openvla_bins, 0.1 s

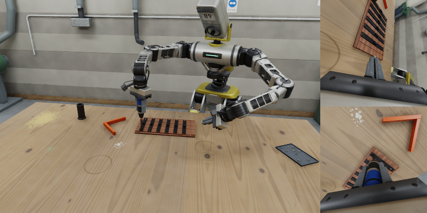R -96 15 1193, 0 91 40, -70 -29 65, 31. L 225 78 1185, -59 30 75, 11 -89 44, 2. Base. Camera 623, 1 -91 -40

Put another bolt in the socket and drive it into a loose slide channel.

128 128 128 128 128 128 50 111 123 134 116 132 157 0 128 128 128
